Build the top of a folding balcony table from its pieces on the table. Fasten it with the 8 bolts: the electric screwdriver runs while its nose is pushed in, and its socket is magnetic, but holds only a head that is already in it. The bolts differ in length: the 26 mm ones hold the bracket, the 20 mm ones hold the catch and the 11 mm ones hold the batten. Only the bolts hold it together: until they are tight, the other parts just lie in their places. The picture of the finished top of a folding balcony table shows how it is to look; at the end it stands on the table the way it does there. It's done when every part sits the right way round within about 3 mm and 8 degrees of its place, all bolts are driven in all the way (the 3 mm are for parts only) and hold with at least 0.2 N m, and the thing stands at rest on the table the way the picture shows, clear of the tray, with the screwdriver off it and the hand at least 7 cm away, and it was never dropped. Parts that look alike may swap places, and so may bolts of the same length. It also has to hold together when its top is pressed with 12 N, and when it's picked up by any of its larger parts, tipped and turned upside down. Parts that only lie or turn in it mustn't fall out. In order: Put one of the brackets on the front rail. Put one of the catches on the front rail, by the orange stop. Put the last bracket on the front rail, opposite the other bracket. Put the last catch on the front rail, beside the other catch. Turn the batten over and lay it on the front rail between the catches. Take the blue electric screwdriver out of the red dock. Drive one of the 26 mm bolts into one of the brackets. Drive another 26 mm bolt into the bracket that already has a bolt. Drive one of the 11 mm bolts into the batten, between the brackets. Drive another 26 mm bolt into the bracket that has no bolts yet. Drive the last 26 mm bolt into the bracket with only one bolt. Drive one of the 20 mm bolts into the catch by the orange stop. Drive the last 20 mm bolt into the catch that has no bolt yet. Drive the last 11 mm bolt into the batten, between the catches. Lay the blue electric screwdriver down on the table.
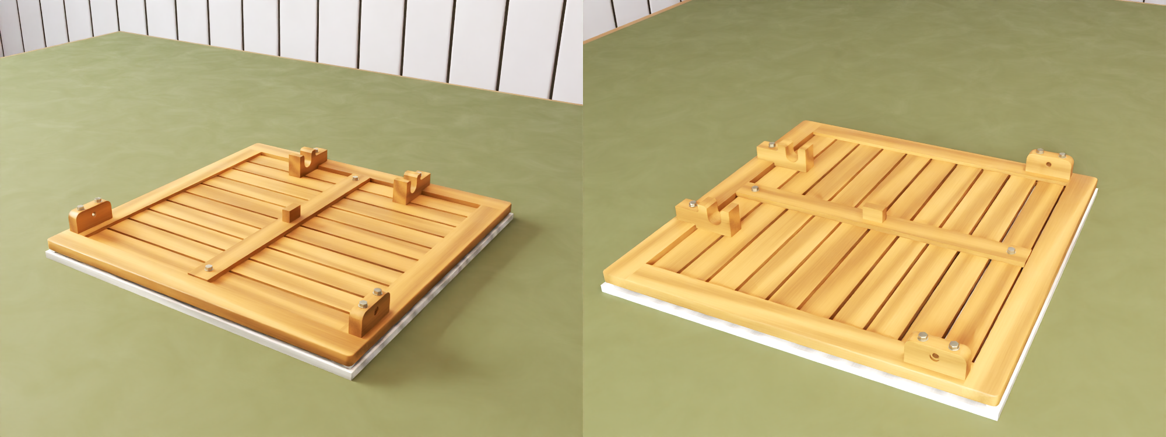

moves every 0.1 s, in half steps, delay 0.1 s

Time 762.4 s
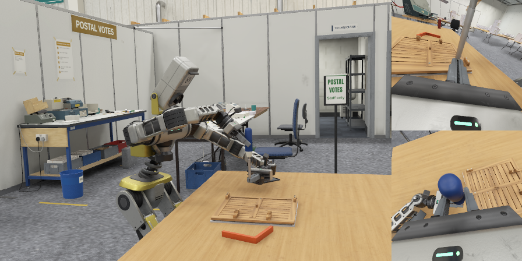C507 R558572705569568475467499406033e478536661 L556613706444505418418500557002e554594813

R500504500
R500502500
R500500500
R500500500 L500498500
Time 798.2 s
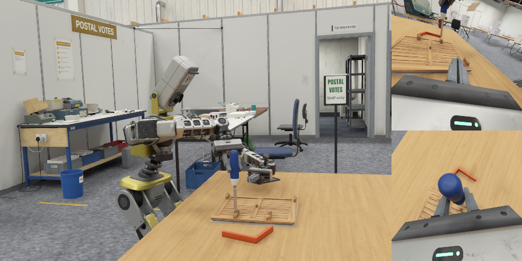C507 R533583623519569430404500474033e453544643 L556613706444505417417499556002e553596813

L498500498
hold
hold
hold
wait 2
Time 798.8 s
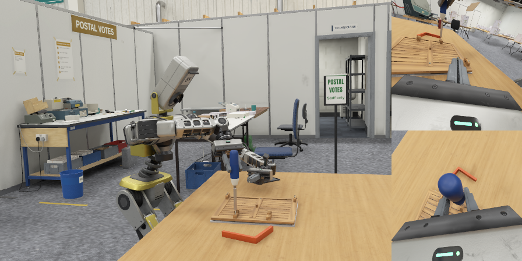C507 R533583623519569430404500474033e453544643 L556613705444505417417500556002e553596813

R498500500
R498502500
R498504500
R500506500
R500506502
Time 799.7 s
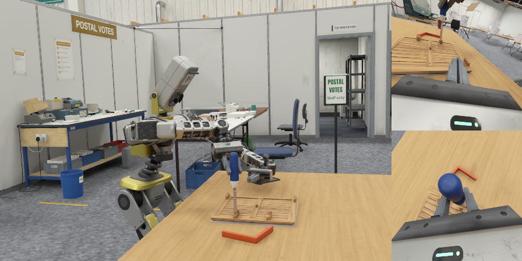C507 R533585623519569430404500474033e452545643 L556613705444505417417500556002e553596813

R496512501
R498514500
R498514500
hold
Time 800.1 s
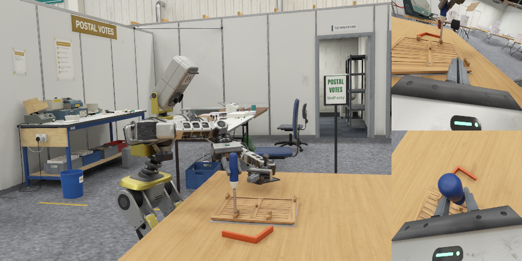C507 R532586623520568430404501473033e452546642 L556613705444505417417500556002e553596813

R496512499
hold
hold
hold
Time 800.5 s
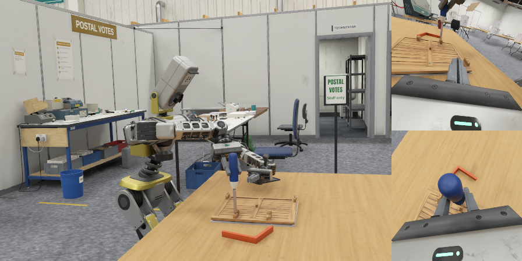C507 R532586623520568430404501473033e452546642 L556613705444505417417500556002e553596813

R498512500
hold
hold
hold
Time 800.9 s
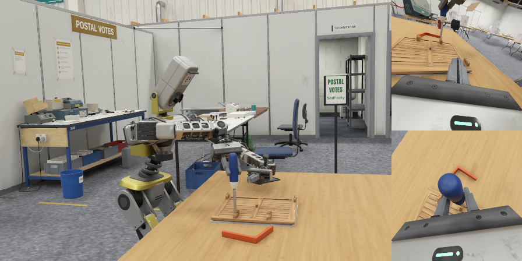C507 R532586623520568430404501473033e452546642 L556613705444505417417500556002e553596813

hold
R500512498
R500512500
hold
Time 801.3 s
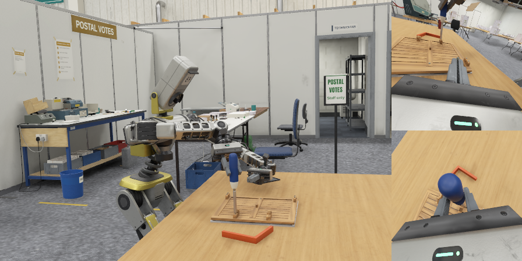C507 R532586623520568430404501474033e452546642 L556613705444505417417500556002e553596813

R498512500
hold
hold
hold
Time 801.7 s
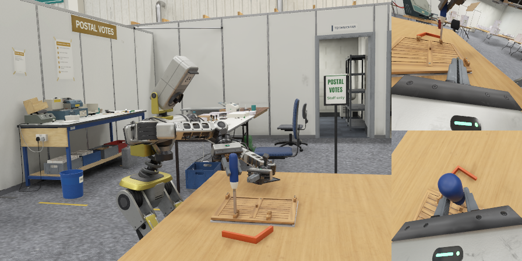C507 R532586623520568430404501473033e452546642 L556613705444505417417500556002e553596813

R498512498
hold
hold
hold
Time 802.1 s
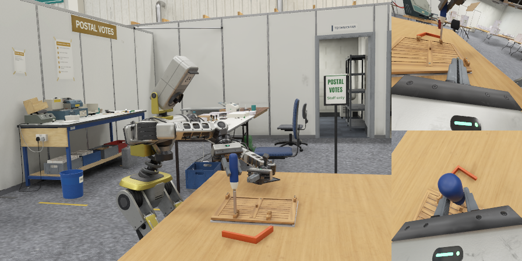C507 R532586623520568430404501473033e452546642 L556613705444505417417500556002e553596813

R498512500
hold
hold
hold
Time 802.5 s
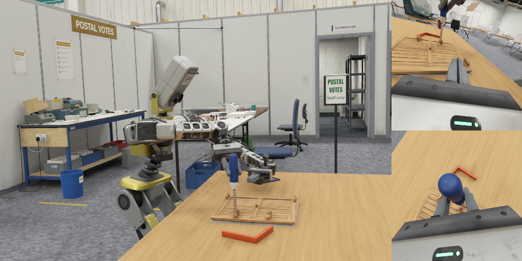C507 R532587623520568430404501473033e452546642 L556613705444505417417500556002e553596813

hold
R498512500
hold
hold
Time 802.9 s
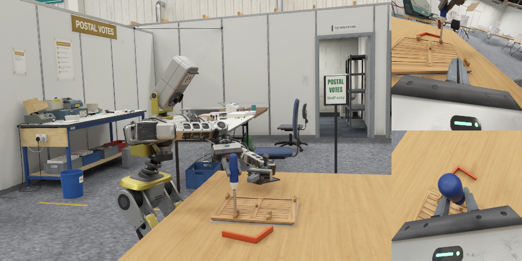C507 R532587623520568430404501473033e452546642 L556613705444505417417500556002e553596813

R498514500
hold
R498512498
R498512498
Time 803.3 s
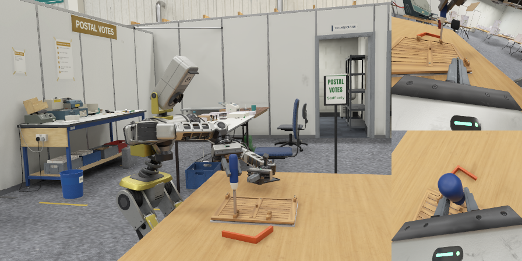C507 R532587623520568429404501473033e452546642 L556613705444505417417500556002e553596813

hold
hold
R498514498
hold
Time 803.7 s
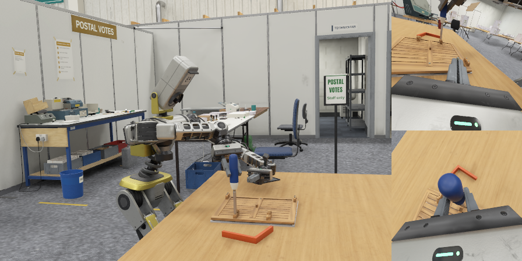C507 R532587623520568430404501473033e452546642 L556613705444505417417500556002e553596813

hold
hold
hold
hold
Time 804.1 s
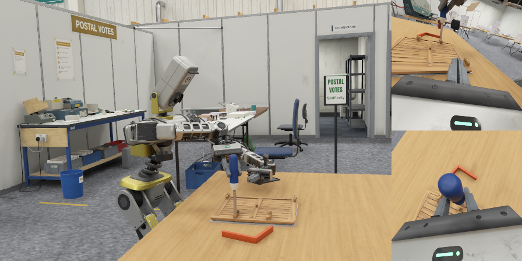C507 R532587623520568430404501473033e452546642 L556613705444505417417500556002e553596813

hold
hold
hold
hold
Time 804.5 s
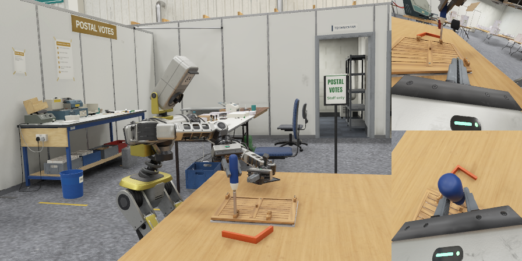C507 R532587623520568430404501473033e452546642 L556613705444505417417500556002e553596813

hold
hold
hold
hold
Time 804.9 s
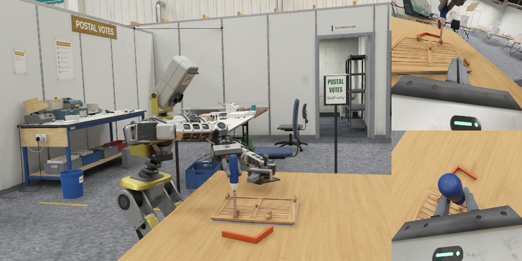C507 R532587623520568430404501473033e452546642 L556613705444505417417500556002e553596813

hold
hold
hold
hold
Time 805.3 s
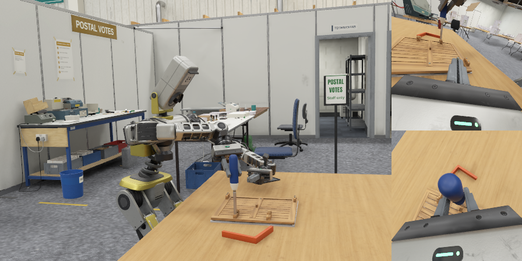C507 R532587623520568430404501473033e452546642 L556613705444505417417500556002e553596813

hold
hold
hold
hold
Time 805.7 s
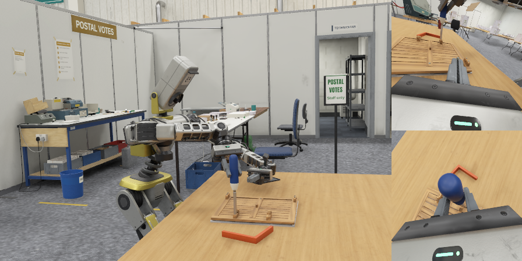C507 R532587623520568430404501473033e452546642 L556613705444505417417500556002e553596813

R498510500
hold
hold
hold
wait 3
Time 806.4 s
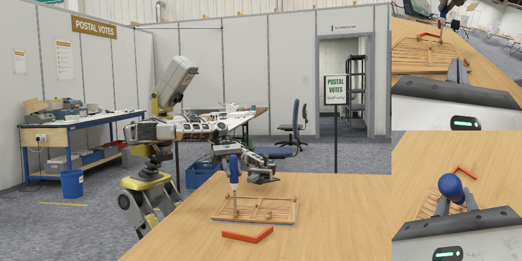C507 R532587623520568430404501473033e452546642 L556613705444505417417500556002e553596813

hold
hold
hold
hold
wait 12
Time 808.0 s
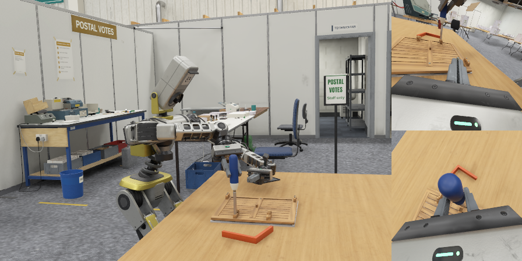C507 R532587623520568430404501473033e452546642 L556613705444505417417500556002e553596813

hold
hold
hold
hold
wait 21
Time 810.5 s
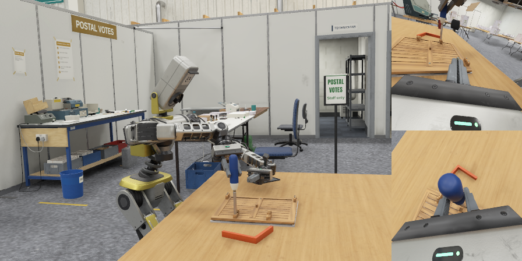C507 R532587623520568430404501473033e452546642 L556613705444505417417500556002e553596813

hold
hold
hold
hold
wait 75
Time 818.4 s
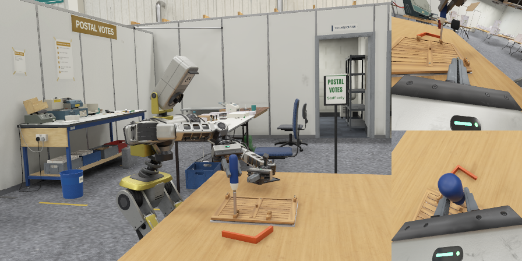C507 R532587623520568430404501473033e452546642 L556613705444505417417500556002e553596813

hold
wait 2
R500508498
hold
R500506498
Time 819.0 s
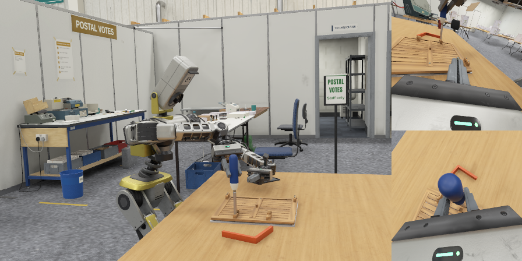C507 R532587623520568430404501473033e452546642 L556613705444505417417500556002e553596813

R502502498
R507500503497500506500
R513500509492500509500
R519502516487500514500
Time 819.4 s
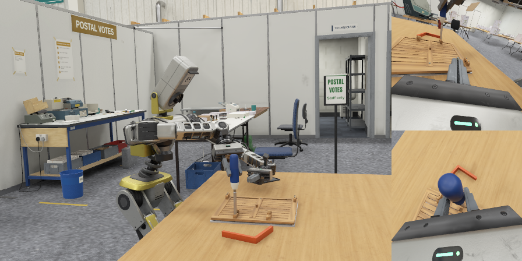C507 R533587624518568429404498473033e455546644 L556613705444505417417500556002e553596813

R524504521484500519500
R528506524479500522500
R528506526479500522500
R524504523482500519500
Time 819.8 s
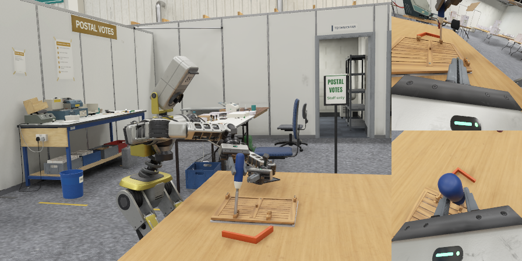C507 R539587629509560421405481475033e468545650 L556613705444505417417500556002e553596813

R519504520485498515500
R514500513490498510500
R509494508495500507500
R504488503
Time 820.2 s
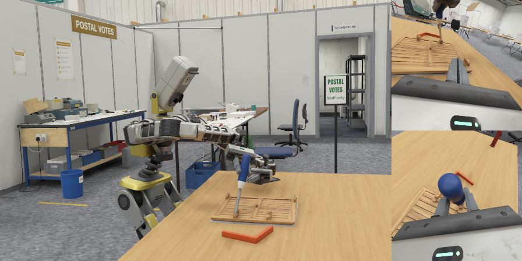C507 R542588632504553416408470477033e474545654 L556613705444505417417500556002e553596813

R501484504
R502476509500498498500
R507468516502494498500
R514462531504488499500
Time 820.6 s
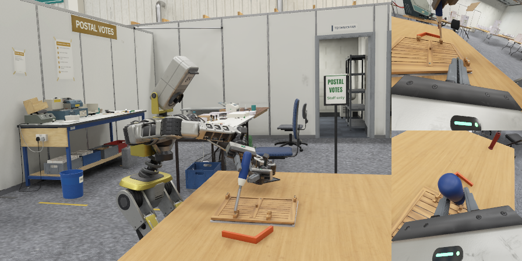C507 R543584633504553415408469476033e474543655 L556613705444505417417500556002e553596813

R525460552509480498500
R535462572513472496500
R542464586515468497500
R541468592515466497500
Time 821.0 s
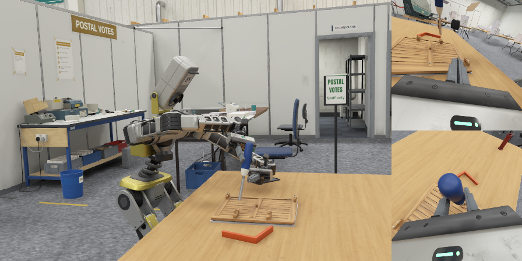C507 R548578643516558420412472462033e474539656 L556613705444505417417500556002e553596813

R535472592515464497500
R528474595515464495500
R526476599513464494500
R521480600513464494500
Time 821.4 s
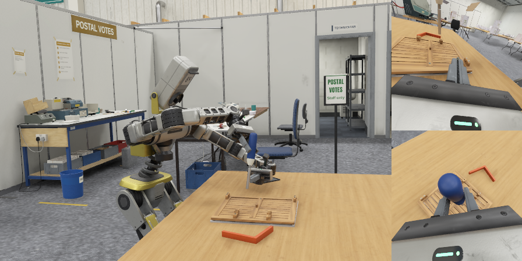C507 R555572663536566434424480438033e476536659 L556613705444505417417500556002e553596813

R516484597513464494500
R509484598511464494500
R503482598510464492500e504506503
R498482595510466492500 Le506496501
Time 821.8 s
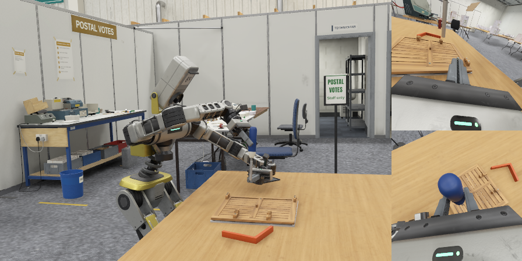C507 R559568684554570453443489419033e477534661 L556613705444505417417500556002e553596813

R493488586510468492500
R495496568507474493500
R495506546505480495500
R499510524
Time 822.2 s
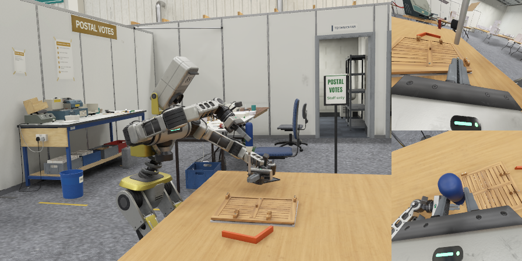C507 R558566702567569471463498407033e478536661 L556613705444505418417500556002e553596813

R500508508502496500500
hold
R500500498
hold
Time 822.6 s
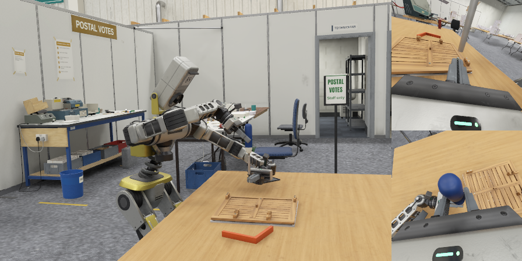C507 R558568705569569476467499405033e478537661 L556613705444505417417500556002e553596813

hold
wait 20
R500498502500500498500
hold
hold
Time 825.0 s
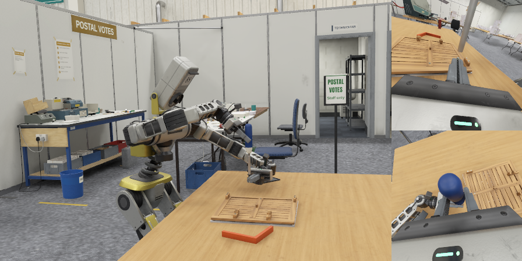C507 R558568705569568476467500406033e478537661 L556613705444505417417500556002e553596813

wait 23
R498502500
R500504500
R500508502
R501508504
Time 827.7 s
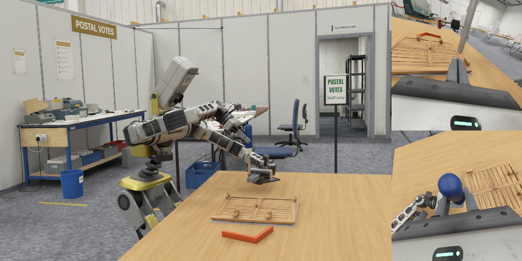C507 R558569705569568476467500406033e478538661 L556613705444505417417500556002e553596813

R502508502
R500508500500500502500
R500508500
R500508502500500500500
